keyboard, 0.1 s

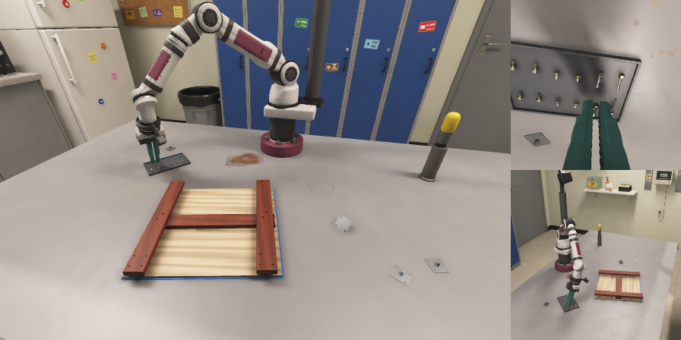R -367 402 744, -20 94 28, -81 0 -59, 6. Camera 434, -1 52 85, 100 2 0

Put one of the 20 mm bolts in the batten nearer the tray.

> d4 r7 s12 k3 l3 x6
